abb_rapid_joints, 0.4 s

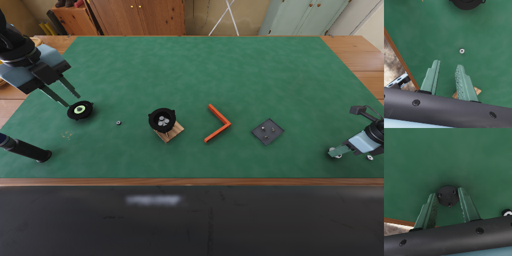R joints 139 93 -126 109 -96 74 -8, 377 -524 25, 0 1 -100, 43 -90 -1, 35. L joints 122 66 -80 110 -85 101 104, 471 354 196, 0 0 -100, 87 -50 0, 27. Torso joints 364. Head 0 59. Camera 197 0 489, 51 0 -86, 0 -100 0
T_ROB_R: MoveAbsJ [139.2,92.8,-126.3,109.1,-96.5,74.0,-8.0], vmax, fine, tool0;
T_ROB_R: g_MoveTo 35.3;
T_ROB_L: MoveAbsJ [121.5,65.8,-79.7,109.6,-85.3,100.7,104.3], vmax, fine, tool0;
T_ROB_L: g_MoveTo 27.3;
Set_torso [364.3];
Set_head [0.0,59.3];

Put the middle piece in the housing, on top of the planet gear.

T_ROB_R: MoveAbsJ [139.3,92.9,-125.8,109.2,-96.4,74.6,-8.1], vmax, fine, tool0;
T_ROB_R: g_MoveTo 0.2;
